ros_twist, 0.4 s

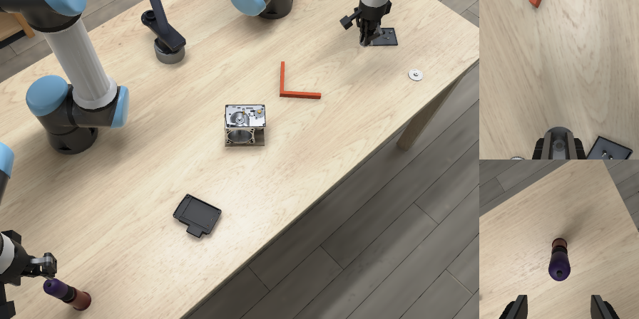R 511 -668 306, 0 0 -100, -50 -86 0, 58. L 464 418 161, 8 6 -100, -96 28 -6, 11. Camera 916 -481 1163, -34 30 -89, 66 75 0

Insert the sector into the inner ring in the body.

right_twist: {linear: {x: 0.000, y: 0.000, z: 0.000}, angular: {x: 0.00, y: 0.00, z: 0.00}}
right_gripper: {position: 0.058}
left_twist: {linear: {x: -0.026, y: -0.225, z: 0.033}, angular: {x: -0.04, y: 0.01, z: 0.29}}
left_gripper: {position: 0.000}
